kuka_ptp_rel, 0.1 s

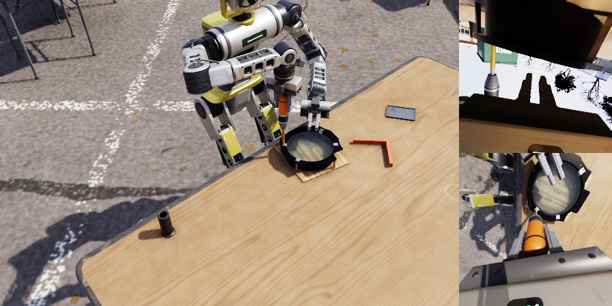R joints 109 34 -95 113 -73 89 -32, 371 -92 236, 0 0 -100, 94 35 0, 36. L joints 2 34 -38 119 -137 13 -15, 414 18 103, 64 -76 -10, 77 64 -1, 15. Torso joints 367. Base. Camera 1278 -940 1188, -61 40 -68, 61 79 -8

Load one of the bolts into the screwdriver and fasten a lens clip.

R: PTP_REL {A1 -0.22, A2 0.01, A3 -0.13, A4 0.11, A5 -0.27, A6 -0.19, A7 0.06}
R: GRIP(26.3)
